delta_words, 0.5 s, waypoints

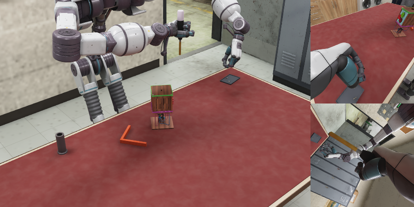R 191 726 1944, 99 3 16, -16 1 99, 0, tips 47 75 129, 29 49 83, 8 48 83. L 387 1048 2171, -49 87 7, -23 -21 95, 0, tips 24 -50 133, 28 -66 135, 9 -56 78. Base. Camera 1180, -1 51 86, 100 2 0

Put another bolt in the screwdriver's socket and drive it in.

R right 0 cw 1 tipleft 1t499504498i501506490m499508489 L left 64 up 39 near 68 tipaway 5 cw 12 tipleft 17t501493497i501505497m500500500 B500501500
